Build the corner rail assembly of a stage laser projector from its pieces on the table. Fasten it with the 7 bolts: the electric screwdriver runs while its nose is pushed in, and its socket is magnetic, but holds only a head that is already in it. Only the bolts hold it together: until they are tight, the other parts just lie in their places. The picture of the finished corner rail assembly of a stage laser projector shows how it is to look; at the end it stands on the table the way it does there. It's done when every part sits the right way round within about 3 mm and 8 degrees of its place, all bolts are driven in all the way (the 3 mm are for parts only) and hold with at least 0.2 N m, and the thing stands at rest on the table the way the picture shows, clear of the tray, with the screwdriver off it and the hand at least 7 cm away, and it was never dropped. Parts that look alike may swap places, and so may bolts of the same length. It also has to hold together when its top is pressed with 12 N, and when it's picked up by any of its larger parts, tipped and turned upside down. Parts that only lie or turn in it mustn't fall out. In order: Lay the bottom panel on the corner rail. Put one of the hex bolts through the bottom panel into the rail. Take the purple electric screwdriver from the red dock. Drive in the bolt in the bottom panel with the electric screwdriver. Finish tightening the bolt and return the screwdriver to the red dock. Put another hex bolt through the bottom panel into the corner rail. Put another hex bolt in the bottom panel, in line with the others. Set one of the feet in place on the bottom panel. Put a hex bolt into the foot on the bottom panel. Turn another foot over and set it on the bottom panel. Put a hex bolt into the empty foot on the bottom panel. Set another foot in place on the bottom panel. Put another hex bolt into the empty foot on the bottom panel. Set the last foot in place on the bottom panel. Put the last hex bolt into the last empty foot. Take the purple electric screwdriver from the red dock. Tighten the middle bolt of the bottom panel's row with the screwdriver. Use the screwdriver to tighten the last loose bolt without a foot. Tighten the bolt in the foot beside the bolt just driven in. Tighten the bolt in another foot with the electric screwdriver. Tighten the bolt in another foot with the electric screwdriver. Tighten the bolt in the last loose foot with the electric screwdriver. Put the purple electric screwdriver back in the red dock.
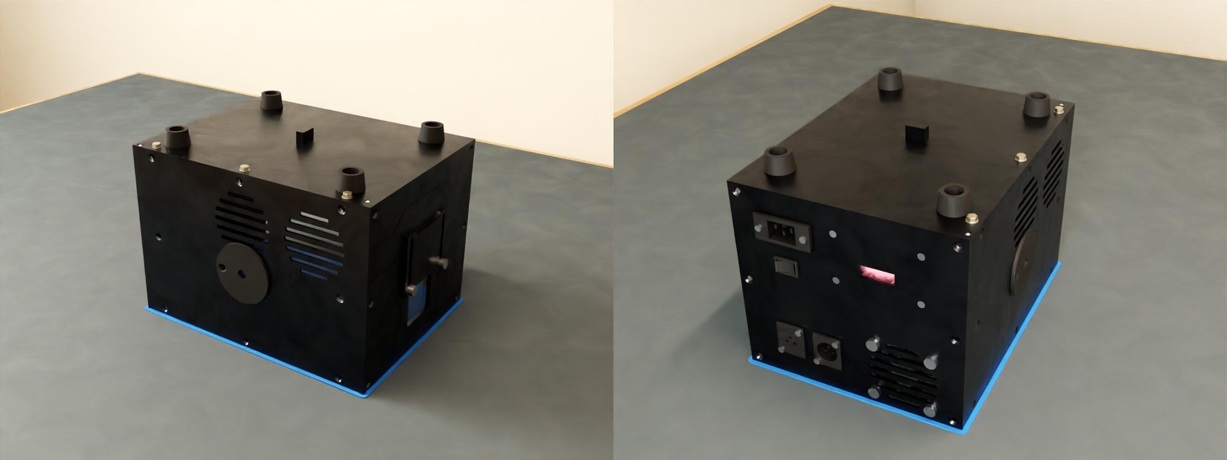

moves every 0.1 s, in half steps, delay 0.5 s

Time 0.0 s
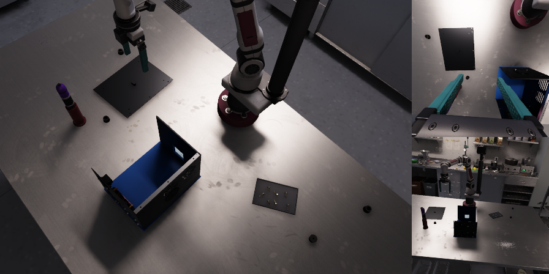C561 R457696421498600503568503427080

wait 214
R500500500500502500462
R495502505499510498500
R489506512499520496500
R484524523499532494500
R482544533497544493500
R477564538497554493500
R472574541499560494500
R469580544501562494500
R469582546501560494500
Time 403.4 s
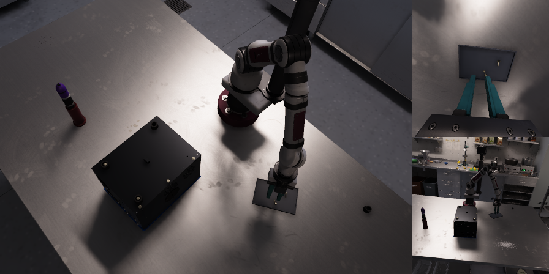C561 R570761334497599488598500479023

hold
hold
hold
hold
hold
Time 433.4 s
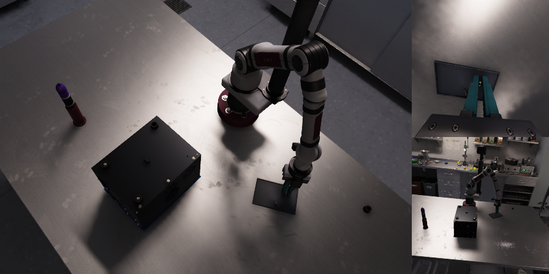C561 R583769343496599487599502485009

R424452542542486506500
R423452546546486507500
R423454546548484507500
R426458544550484508500
R426458544552482508500
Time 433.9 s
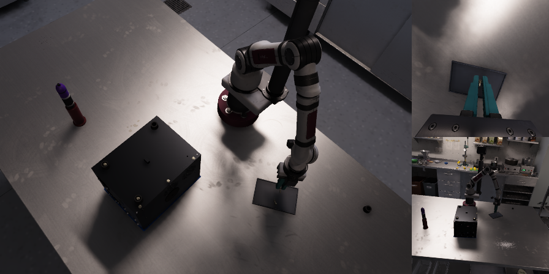C561 R575762346495600500599505490009

R427452547553482509500
R425446548555482509500
R423440546557480509500
R420436543557480509500
R418434536555480509500
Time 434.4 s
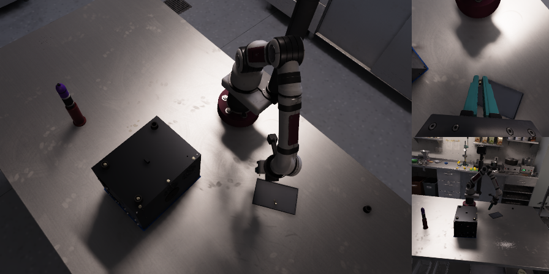C561 R554749358487591541599510508009

R413434531553482509500
R410436524545484509500
R407442519535486506500
R407448513525490506500
R406452509518492504500
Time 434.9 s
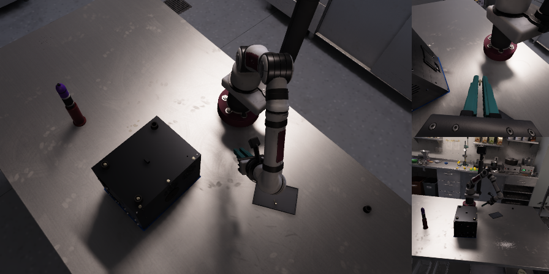C561 R534733369473561574596507528009

R402458506
R398464505
R400468505
R408474507
R429490506
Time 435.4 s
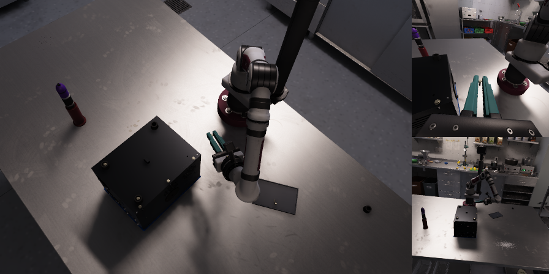C561 R511718374463535586592500539009

R452506503
R475508500
hold
hold
R500500500
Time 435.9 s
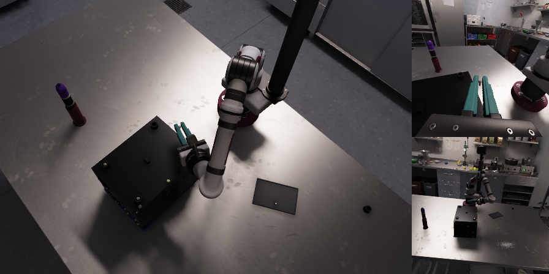C561 R488711375463533587592500540009

hold
hold
hold
hold
hold
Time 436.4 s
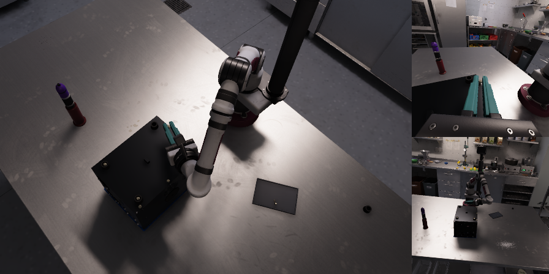C561 R482711376461532586591500541009

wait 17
R490502506
R478504513
R466506521
R457508525
R455512524
R460514521
R474518516
R488520507
R496518501
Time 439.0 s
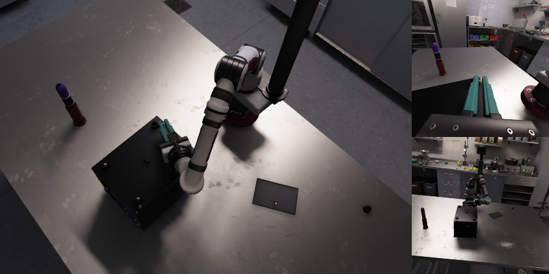C561 R476713380462532586591500541009

R499514498
R500508498
hold
hold
R500500500
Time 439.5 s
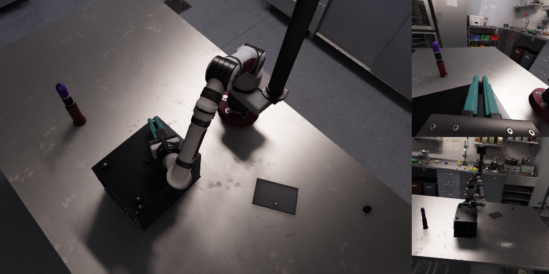C561 R470717383461532586591500541009

hold
hold
hold
hold
R500502502
hold
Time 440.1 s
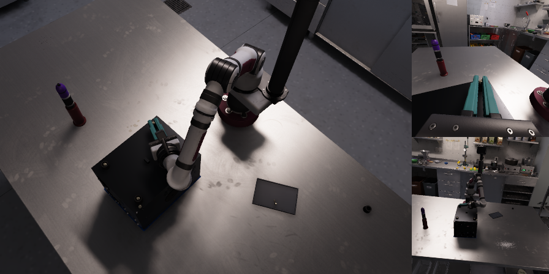C561 R470718383461532586591500541009

hold
hold
hold
hold
hold
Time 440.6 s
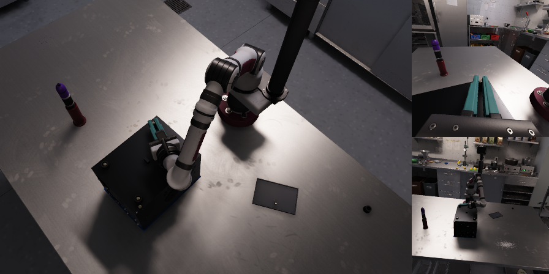C561 R470718383461532586591500541009

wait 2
R500502500
R502504499
R503504497
R503504495
R504504493
R504502493
R503502497498500500500
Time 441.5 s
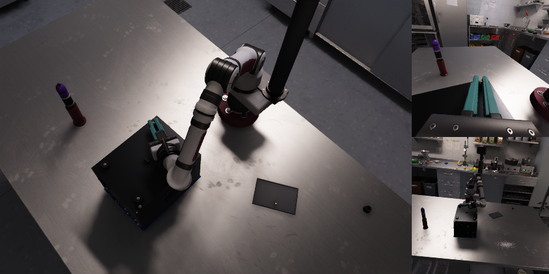C561 R470718383461532586591500541009

R501500502
R499500504
R497500503
R497500503
R499500504
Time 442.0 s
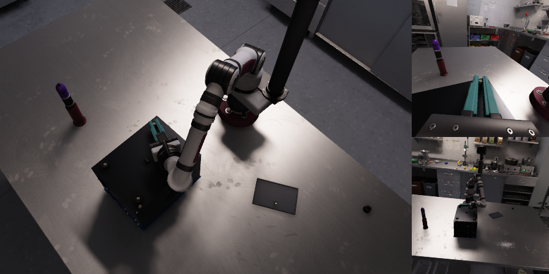C561 R470718382461532586591500541009

R500500500
R501500496500500498500
hold
hold
hold
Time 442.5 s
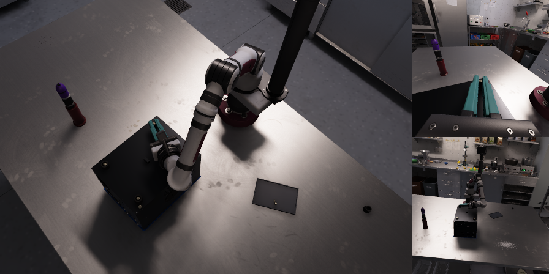C561 R470719382461532586591500541009

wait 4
R498500500500500500523
hold
R500500500
hold
hold
hold
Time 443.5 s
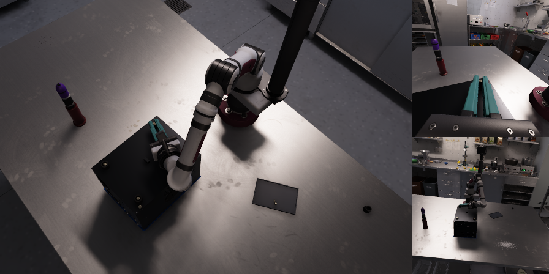C561 R470719382461532586591500541009

hold
R499504504
R499508506
hold
R500502502
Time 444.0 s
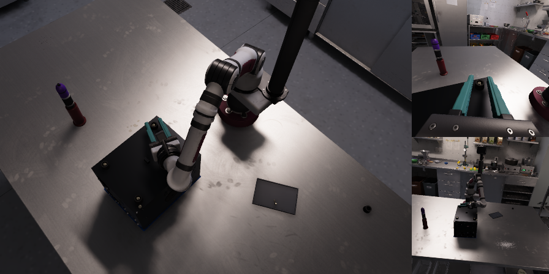C561 R470719382461532586591500541032

hold
hold
hold
hold
hold
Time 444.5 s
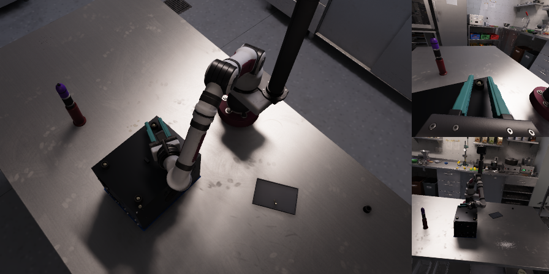C561 R470720383462532586591499541032

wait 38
R500500500500500500469
hold
hold
R500500500
hold
hold
hold
R501498502
R499498504
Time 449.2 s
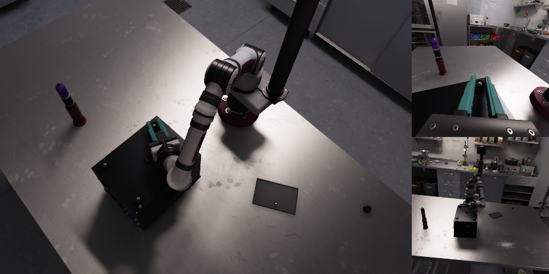C561 R470720383461532586591500541020

R497500503
R496500501
R496500499
R497500497
R497502495
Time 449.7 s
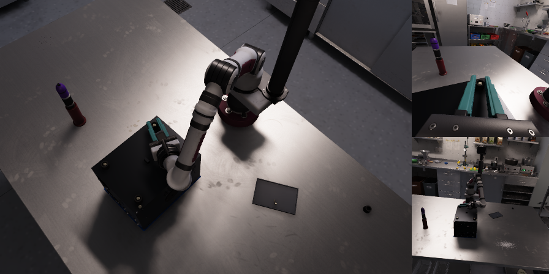C561 R470719383461532586591499541020

R499502496
R503502497
hold
R506500501
hold
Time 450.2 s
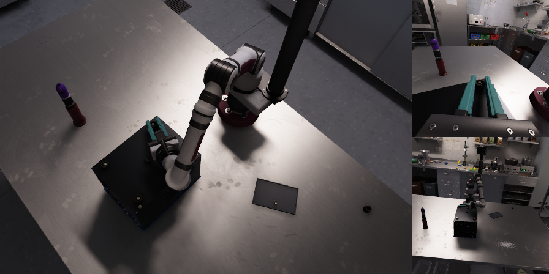C561 R469719383462532587591499541020

R501500504
hold
R497498503
R496498501
R495500497
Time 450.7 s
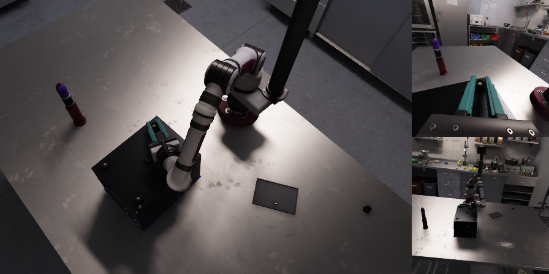C561 R470720383461532586591499541020

R499500496
hold
R502502499
hold
R500504500
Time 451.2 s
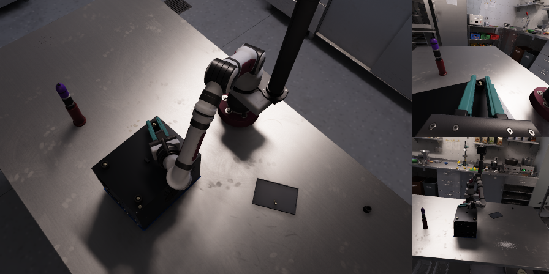C561 R469719383462532586591499541020

hold
hold
hold
hold
hold
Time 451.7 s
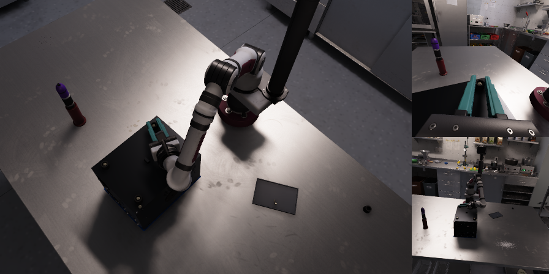C561 R470719383461532586591500541020

hold
hold
hold
hold
hold
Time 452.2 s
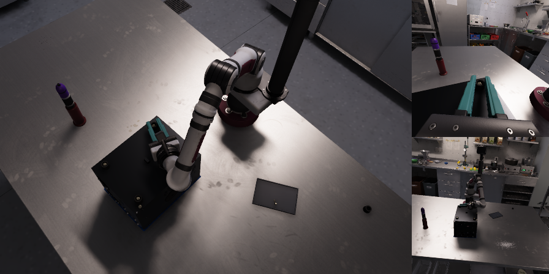C561 R470720383462532586591499541020

hold
hold
hold
hold
hold
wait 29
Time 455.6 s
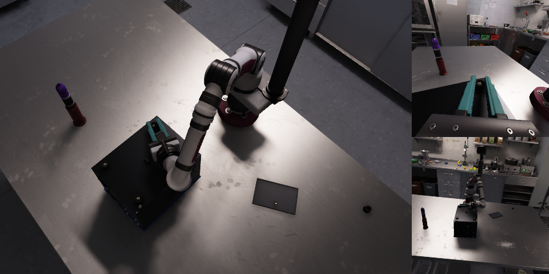C561 R470720383461532586591499541020

R500502500500500500514
R500502500500500500511
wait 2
R500494498
R504482491
R506470485
R506466483
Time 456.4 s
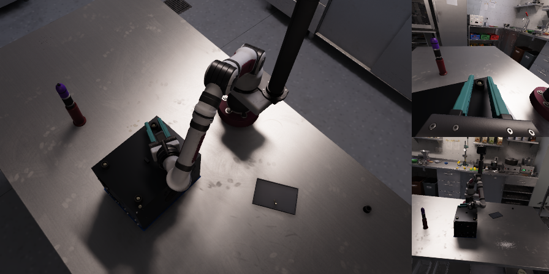C561 R470720383461532587591499541031

R506470485
R506484491
hold
R500500500
hold
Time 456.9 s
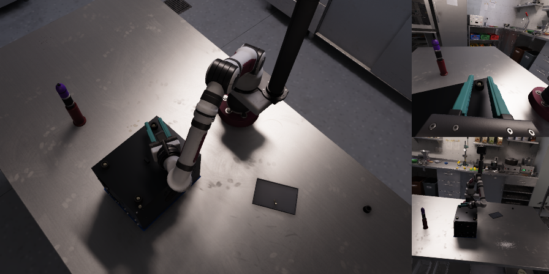C561 R470717381461532586591499541031

hold
hold
hold
hold
hold
hold
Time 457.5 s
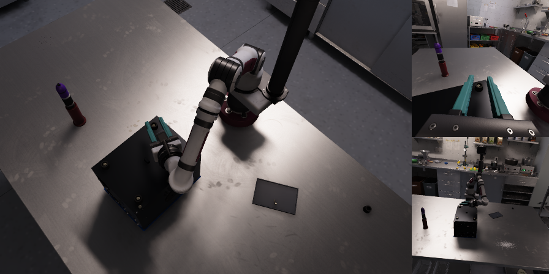C561 R471713379462532586591499541031

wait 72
R500500500500500500511
R509496498
R522490493
R546490488
R572498484
R591508478500502500500
R601514474500506500500
R603520473496514501500
R603524475494522501500
R600526476491532502500
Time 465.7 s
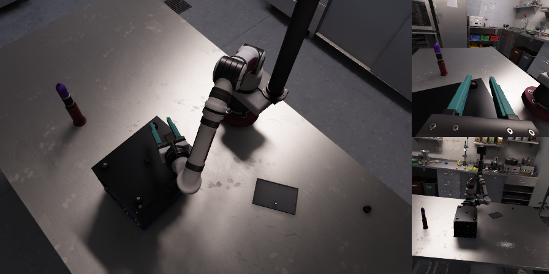C561 R480711377461532586591500541042

R600528476489540504500
R601530472485548505500
R602534467482556506500
R600536460482560506500
R593536456482558506500
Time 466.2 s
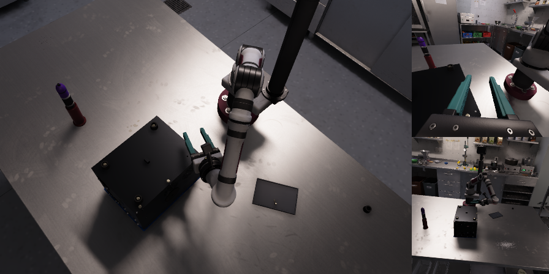C561 R504716371469534589595502532042

R585534452483556504500
R581530451483552504500
R581528451485550505500
R588528451485548505500
R592528450485546505500
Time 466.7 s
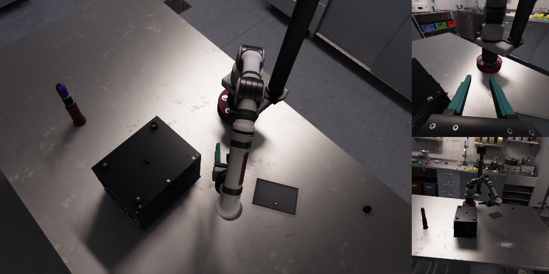C561 R532725361511548587598509483042

R594528448485546505500
R596528449485542505500
R598526449487538503500
R597526453489534504500
R596526457489530504500
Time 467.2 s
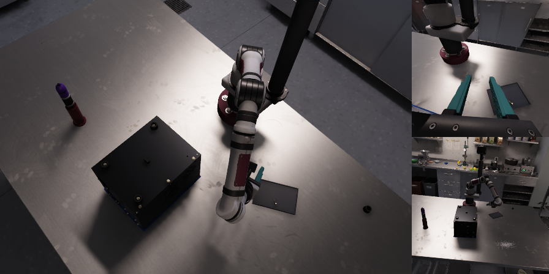C561 R555733349541559570582509444042

R597526461491526502500
R597524463492522500500
R596524467492520500500
R598524470494518501500
R599524474494514501500
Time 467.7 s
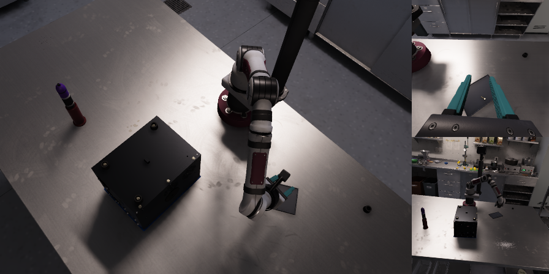C561 R577739338555566550563506423042

R598524478496512501500
R599524482
R600524485
R602526487
R601526489
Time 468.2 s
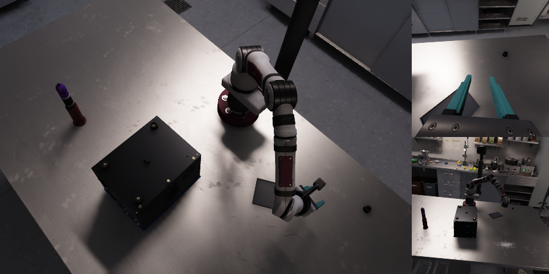C561 R603746330561569538550503414042

R601528489
R597530490
R578528494
R552524498
R527518500
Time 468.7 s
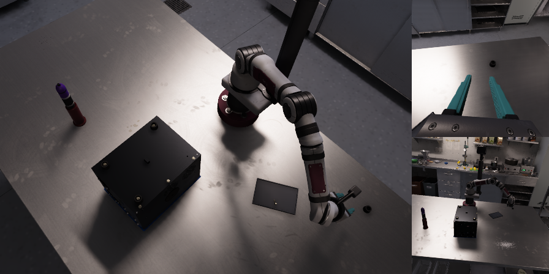C561 R631753327562570535547502412042

R511508498
hold
R500500498498502500500
hold
hold
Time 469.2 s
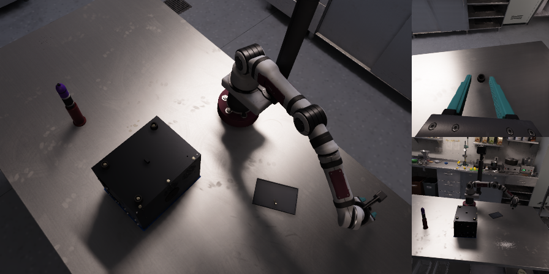C561 R648759326562570535547502412042

hold
hold
hold
hold
hold
